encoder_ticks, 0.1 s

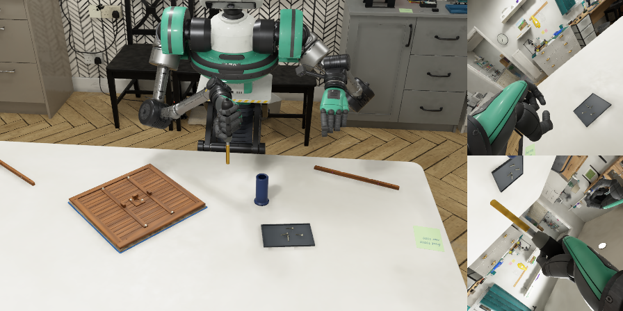R joints 39 13 -47 119 -22 -64 -47, 568 -1 288, 92 -40 -5, 39 92 -9, 0, tips 34 65 102, 20 38 69, 5 35 69, -9 31 65, -22 30 63. L joints 38 48 -4 117 46 -82 18, 558 303 283, 27 -3 -96, -96 9 -27, 4, tips 17 -33 107, 18 -61 108, 6 -43 74, -10 -40 66, -21 -39 59. Torso joints 232. Base. Camera 1854 163 1027, -84 -8 -53, -9 100 0
2489,2190,1511,3398,1801,1324,1509,0,34,65,102,20,38,69,5,35,69,-9,31,65,-22,30,63,2481,2597,2000,3374,2569,1119,2256,4,17,-33,107,18,-61,108,6,-43,74,-10,-40,66,-21,-39,59,232,0,0,2048

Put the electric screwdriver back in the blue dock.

2564,2142,1424,3328,1780,1293,1578,0,34,66,101,20,44,56,5,43,57,-10,42,55,-22,41,47,2481,2597,2002,3374,2571,1118,2256,4,17,-33,106,18,-61,108,6,-43,74,-10,-40,65,-21,-39,60,231,0,0,2048
